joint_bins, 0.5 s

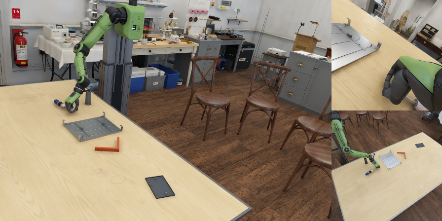R joints -12 40 70 -45 88, 339 -565 770, 11 -1 -99, 30 -95 4, 0, tips 18 39 106, 19 52 108, 7 45 64, -10 42 57. Torso joints 825. Base. Camera 2029 -1267 1657, -68 61 -40, 61 78 15

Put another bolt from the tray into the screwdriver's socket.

132 126 126 125 123 0 128 128 128 128 128 128 128 128 128 128 128 128 128 128 128 128
